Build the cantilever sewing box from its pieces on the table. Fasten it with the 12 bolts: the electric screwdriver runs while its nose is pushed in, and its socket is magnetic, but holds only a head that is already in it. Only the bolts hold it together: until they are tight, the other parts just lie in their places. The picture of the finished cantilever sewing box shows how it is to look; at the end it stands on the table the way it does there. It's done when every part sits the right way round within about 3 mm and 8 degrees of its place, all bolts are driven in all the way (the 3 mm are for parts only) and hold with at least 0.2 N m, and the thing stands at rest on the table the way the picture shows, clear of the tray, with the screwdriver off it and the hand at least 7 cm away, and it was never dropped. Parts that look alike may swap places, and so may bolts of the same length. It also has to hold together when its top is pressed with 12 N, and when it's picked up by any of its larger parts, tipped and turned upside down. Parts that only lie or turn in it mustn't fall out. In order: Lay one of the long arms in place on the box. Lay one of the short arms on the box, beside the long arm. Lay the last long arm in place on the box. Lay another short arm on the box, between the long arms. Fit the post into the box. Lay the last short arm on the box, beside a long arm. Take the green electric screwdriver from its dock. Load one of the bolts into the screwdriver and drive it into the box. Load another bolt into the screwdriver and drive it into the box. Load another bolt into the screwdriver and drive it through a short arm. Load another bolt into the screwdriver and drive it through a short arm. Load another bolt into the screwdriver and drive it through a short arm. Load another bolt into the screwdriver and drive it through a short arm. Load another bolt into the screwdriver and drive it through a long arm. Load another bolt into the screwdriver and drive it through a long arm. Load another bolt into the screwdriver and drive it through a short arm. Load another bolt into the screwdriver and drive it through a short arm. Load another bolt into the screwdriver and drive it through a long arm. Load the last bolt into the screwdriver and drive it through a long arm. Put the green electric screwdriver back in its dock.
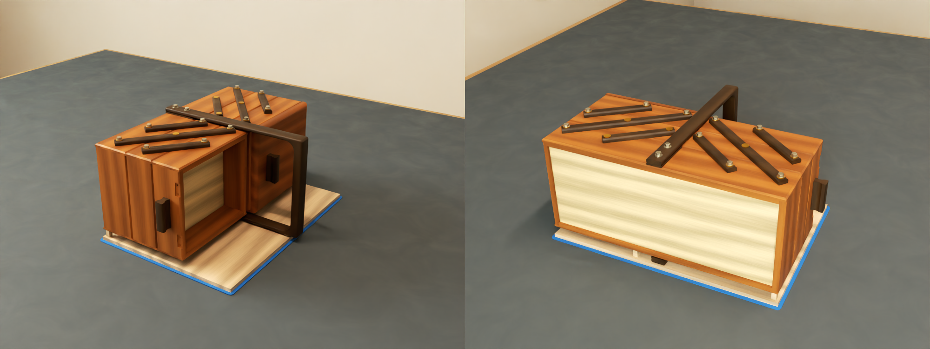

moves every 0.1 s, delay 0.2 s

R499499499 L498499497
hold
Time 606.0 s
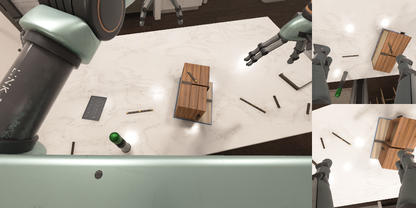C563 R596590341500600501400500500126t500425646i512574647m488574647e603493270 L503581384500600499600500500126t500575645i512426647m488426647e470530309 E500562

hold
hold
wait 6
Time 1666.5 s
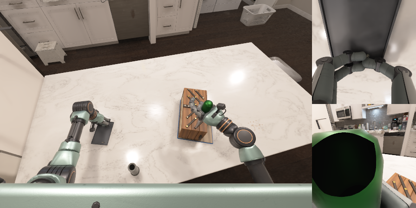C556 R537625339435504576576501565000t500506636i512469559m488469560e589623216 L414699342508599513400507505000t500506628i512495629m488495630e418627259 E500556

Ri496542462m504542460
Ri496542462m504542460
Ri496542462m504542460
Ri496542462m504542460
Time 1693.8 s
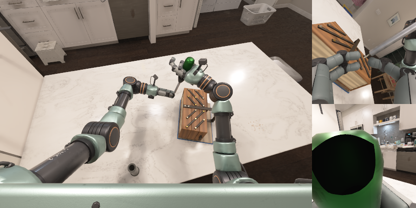C557 R514596369424485564564504577000t500506636i512470559m488469560e558630256 L521641359597517486503427432013t500516629i512486631m488485631e452610290 E500556

R499495498i496542462m504542460 L497501499
R500493498i496542462m504542460 L496502499
R501490497i496542462m504542460 L492504499
R502489497i496542462m504542460 L489505500t500499500
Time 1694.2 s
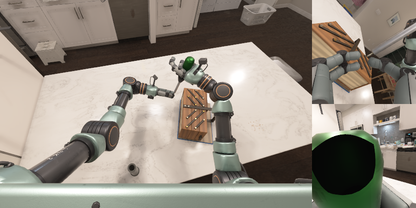C557 R514595369424485564564504577000t500506636i512470559m488469560e558630256 L521642359597517486503427432014t500516629i512486631m488485631e452610291 E500556

R509495495499497498500i496542462m504542460 L483507497500501503500
R517505491499494496500i496542462m504542460 L478507493501501507500
R528513487499491495500i496542462m504542460 L472511489501502510500i500501500m500501500
R535517484498488494500i496542462m504542460 L466514486500502513500t500499500
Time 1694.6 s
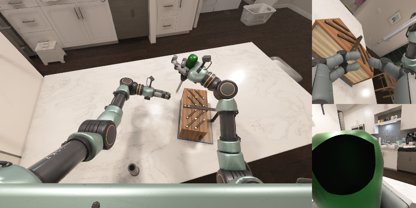C557 R517593367422487561561504579000t500506636i512470559m488469560e562630257 L515645359597520485504427432013t500515629i512486631m488485631e450610292 E500556

R540518484497487493500i496542462m504542460 L461515483500502516500
R541518485497487493500i496542462m504542460 L458515481501501518500i500501500m500501500
R539518485498488494500i496542462m504542460 L457514481501501518500
R535519484498488494500i496542462m504542460 L456514480501501518500t500499500i500501500m500501500
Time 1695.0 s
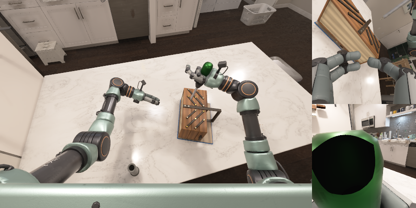C557 R532601361412496547547501588000t500506636i512470559m488469560e584626256 L500652353590540483518430431011t500514629i512486631m488486631e443617284 E500556

R525524487498491495500i496542462m504542460 L455514480501500518500
R512527492499495498500i496542462m504542460 L456514480501499518500m500501500
R502524496i496542462m504542460 L457513481501499517500
R499519498i496542462m504542460 L456513481501499518500i500501500m500501500
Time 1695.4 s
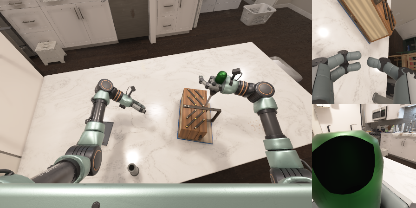C557 R545611356406502534534501594000t500506636i512470559m488469560e598619256 L481659345576564484537439430010t500514629i512487631m488487631e436623274 E500556

R498510499t500509496i496542462m504542460 L457513479501499518500
R499504499500500498500i496542462m504542460 L457513476501499518500t500499500m500501500
Ri496542462m504542460 L459513476501499518500t500498499i500501499m500502499
Ri496542462m504542460 L460514476501498519500t500499500i500501500m500501500
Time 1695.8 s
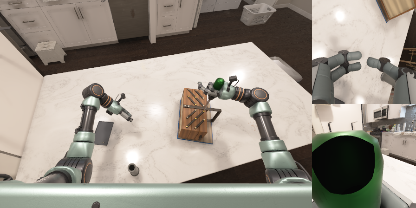C557 R545618356406502533533501594000t500507636i512470559m488469560e596620255 L462666336556582487554452430009t500514629i512488631m488488631e430627265 E500556

Ri496542462m504542460 L461514476501498520500t500499499i500502499m500501499
Rt500508496i496542462m504542460 L460515476501498521500t500500501i500501500m500500501
Ri496542462m504542460 L460515479501498521500
Ri496542462m504542460 L459516480501497522500
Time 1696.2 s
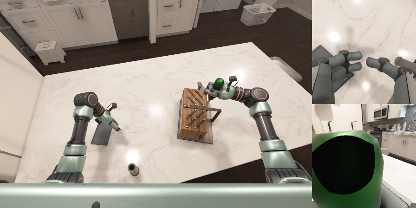C556 R545619356406502533533501594000t500507637i512470559m488469560e596620256 L444674327530595490567471431006t500512629i512489630m488489630e424630254 E500556

Ri496542462m504542460 L461517480501497520500
Ri496542462m504542460 L465518479501498518500
Ri496542462m504542460 L473521483501499515500
Ri496542462m504542460 L484524489501500509500
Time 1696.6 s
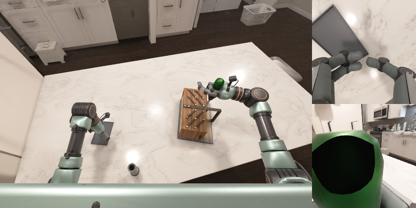C556 R545619356406502533533501594000t500506637i512470559m488469560e596620256 L428681319504600492575491434006t500512630i512489630m488489631e422631244 E500556

Ri496542462m504542460 L493523494501500504500
R500498499i496542462m504542460 L498519497
Ri496542462m504542460 L500511499500500501500
Ri496542462m504542460
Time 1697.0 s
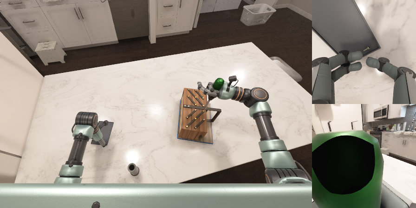C556 R545619356406502533533501594000t500506637i512470559m488469560e596620256 L420692314489599493576504435006t500512630i512489630m488489631e423631238 E500556

Ri496542462m504542460
Ri496542462m504542460
Ri496542462m504542460
Ri496542462m504542460
Ri496542462m504542460
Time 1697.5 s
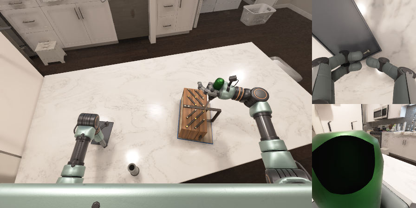C556 R546619356406502533533501594000t500506637i512470559m488469560e596620256 L420694314488599493576504435006t500512630i512489630m488489631e424632238 E500556

Ri496542462m504542460
Ri496542462m504542460
Ri496542462m504542460
Ri496542462m504542460
Ri496542462m504542460
Ri496542462m504542460
Ri496542462m504542460
Ri496542462m504542460
Ri496542462m504542460
Ri496542462m504542460
Ri496542462m504542460
Ri496542462m504542460
Ri496542462m504542460
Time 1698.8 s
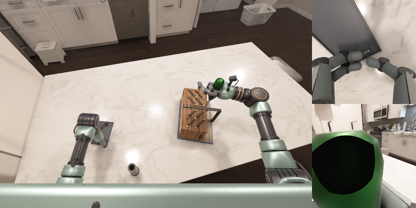C556 R546619356406502533533501594000t500506637i512470559m488469560e596620256 L420694314488599493576504435006t500512630i512489630m488489631e424632238 E500556

Ri496542462m504542460
Ri496542462m504542460
Ri496542462m504542460
Rt500507496i496542462m504542460
Ri496542462m504542460
R499499498i496542462m504542460
R500501498i496542462m504542460
R500501498i496542462m504542460
R500501498i496542462m504542460
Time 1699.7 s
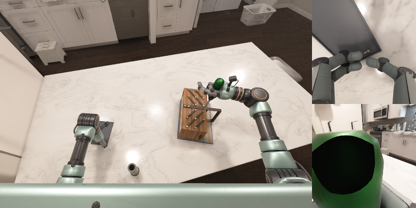C556 R545619356406502533533501594000t500507636i512470559m488469560e596620256 L420694314488599493576504435006t500512630i512489630m488489631e424632238 E500556

R500501498i496542462m504542460
Ri496542462m504542460
R499500499i496542462m504542460
R498500499i496542462m504542460
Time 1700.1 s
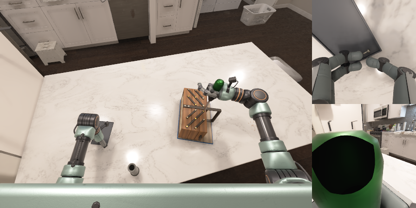C556 R546620355406502533533501594000t500507636i512470559m488469560e596620256 L420694314488599493576504435006t500512630i512489630m488489631e424632238 E500556

Ri496542462m504542460
R498499499i496542462m504542460
R498500499i496542462m504542460
R499500498i496542462m504542460
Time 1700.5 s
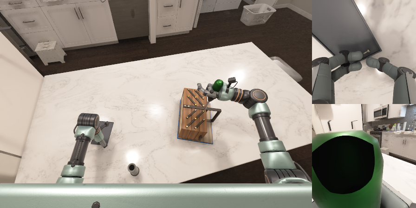C556 R545621355406502533533501594000t500507636i512470559m488469560e595621256 L420694314488599493576504435006t500512630i512489630m488489631e424632238 E500556

R500499498i496542462m504542460
R501499498i496542462m504542460
R501500499i496542462m504542460
R500500500i496542462m504542460
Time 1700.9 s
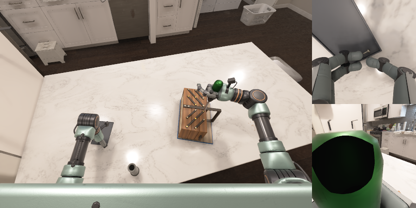C556 R545621355406503533533500594000t500507636i512470559m488469560e595621255 L420694314488599493576504435006t500512630i512489630m488489631e424632238 E500556

R499499500i496542462m504542460
R498499500i496542462m504542460
R499500499i496542462m504542460
Ri496542462m504542460
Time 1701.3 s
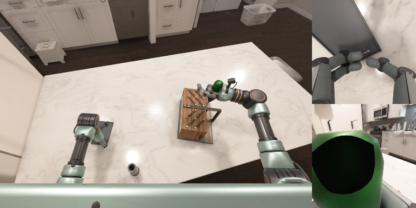C556 R545622356406502533533501594000t500507636i512470559m488469560e595621256 L420694314488599493576504435006t500512630i512489630m488489631e424632238 E500556

R500500498i496542462m504542460
R499500498i496542462m504542460
Ri496542462m504542460
Ri496542462m504542460
Ri496542462m504542460
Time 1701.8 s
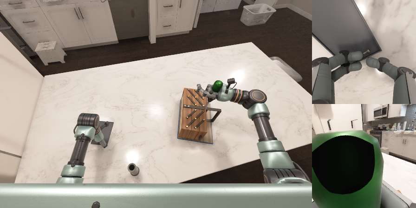C556 R545622356406503533533501594000t500507636i512470559m488469560e595621256 L420694314488599493576504435006t500512630i512489630m488489631e424632238 E500556

Rt500506497i496542462m504542460
Ri496542462m504542460
Ri496542462m504542460
Ri496542462m504542460
Ri496542462m504542460
R500500499i496542462m504542460
R500502499i496542462m504542460
R500503499i496542462m504542460
R500503499t500507497i496542462m504542460
R500503499i496542462m504542460
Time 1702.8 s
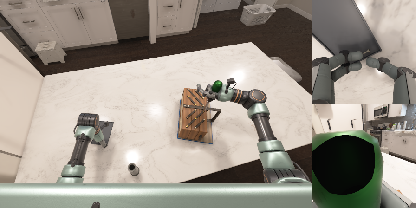C556 R545622356406503533533500594000t500506636i512470559m488469560e595621256 L420694314488599493576504435006t500512630i512489630m488489631e424632238 E500556

R501503499i496542462m504542460
R501503499i496542462m504542460
Ri496542462m504542460
Ri496542462m504542460
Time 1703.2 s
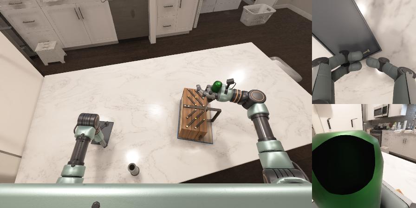C556 R545623356406504533533500594000t500506636i512470559m488469560e594621256 L420694315488599493576504435006t500512630i512489630m488489631e424632238 E500556

Ri496542462m504542460
Ri496542462m504542460
Ri496542462m504542460
R501504499i496542462m504542460
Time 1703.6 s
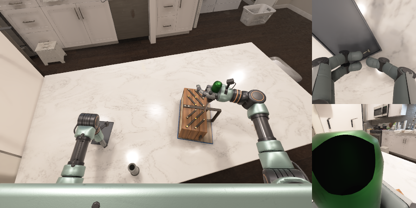C556 R545623356406504533533500594000t500506636i512470559m488469560e594621256 L420694315488599493576504435006t500512630i512489630m488489631e424632238 E500556

Ri496542462m504542460
Rt500508496i496542462m504542460
R501504499i496542462m504542460
Ri496542462m504542460
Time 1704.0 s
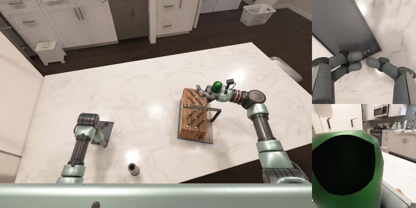C556 R545624356406504533533500594000t500506636i512470559m488469560e594621257 L420694315488599493576504435006t500512630i512489630m488489631e424632238 E500556

R501504498i496542462m504542460
Ri496542462m504542460
R501504499i496542462m504542460
R501505499i496542462m504542460
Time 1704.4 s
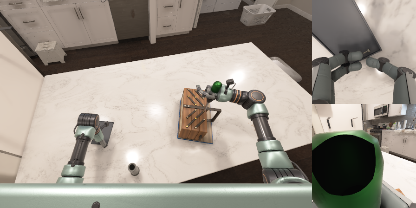C556 R545624356406504533533500594000t500506636i512470559m488469560e594621257 L420694315488599493576504435006t500512630i512489630m488489631e424632238 E500556

Ri496542462m504542460
Ri496542462m504542460
Ri496542462m504542460 L501500500500500499500
Ri496542462m504542460 L501501501499501498500
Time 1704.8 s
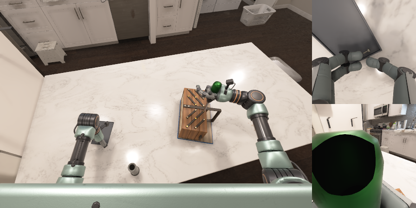C556 R545624356406505533533500594000t500506636i512470559m488469560e594621257 L420694315488599493576504435006t500512630i512489630m488489631e424632238 E500556

Ri496542462m504542460 L500502502498502498500
Ri496542462m504542460 L501502502497502498500
Ri496542462m504542460 L501502502498501498500
Ri496542462m504542460 L501503501
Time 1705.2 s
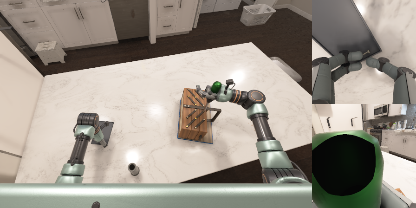C556 R545624356406505533533500594000t500506636i512470559m488469560e594621257 L420695315490599491575501434006t500512630i512489630m488489631e424631240 E500556

Rt500509496i496542462m504542460 L500503500
Ri496542462m504542460 L500503500
R501504498i496542462m504542460 L500503500
Ri496542462m504542460 L501503499
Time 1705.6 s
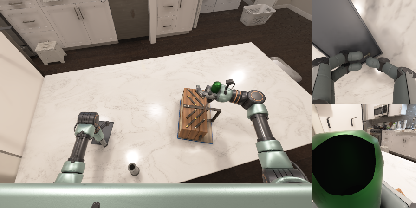C556 R545624356406505533533500594000t500506636i512470559m488469560e594621257 L420696316492599489574499433006t500512630i512489630m488489631e423631241 E500556

R501505499i496542462m504542460
Ri496542462m504542460 L500502499m500500499
Ri496542462m504542460 L500499500
Ri496542462m504542460
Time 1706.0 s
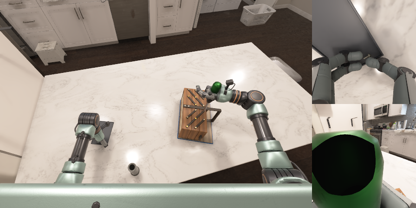C556 R545624356406504533533500594000t500506637i512470559m488469560e594621257 L421697316492599490574499433006t500512629i512489630m488489631e424631241 E500556

Ri496542462m504542460
Ri496542462m504542460
Ri496542462m504542460
Ri496542462m504542460
